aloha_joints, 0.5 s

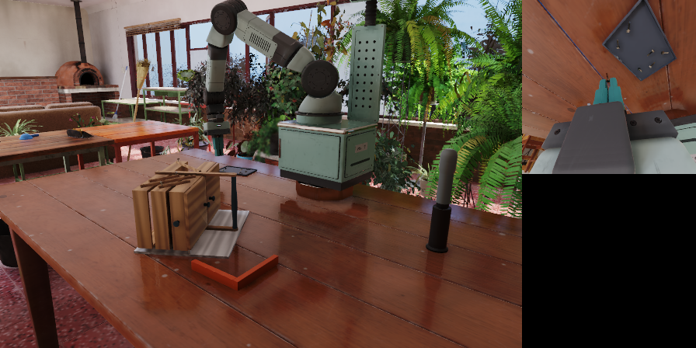R joints 60 52 -25 110 43 40 -7, 95 -436 849, 8 18 -98, -94 34 -1, 6. Camera 1039 683 1165, -70 -66 -27, -69 73 -1
[1.051, 0.904, -0.445, 1.916, 0.753, 0.702, -0.120, 0.07]

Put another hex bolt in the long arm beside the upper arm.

[0.929, 0.896, -0.393, 1.779, 0.725, 1.042, 0.139, 0.00]
